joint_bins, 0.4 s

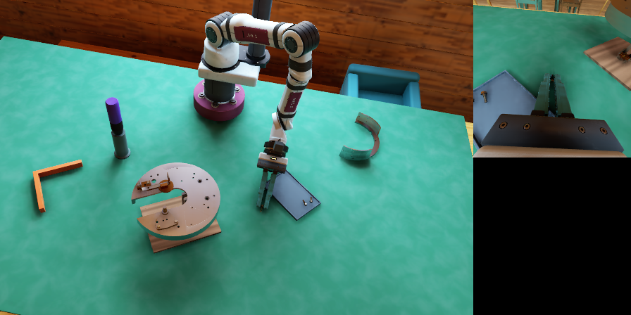R joints -52 59 127 -148 75 -15, 375 201 13, 86 -5 -50, -6 -100 0, 8. Camera 1067 175 1042, -63 -6 -77, -18 98 7

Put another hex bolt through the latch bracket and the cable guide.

128 125 129 130 127 126 1
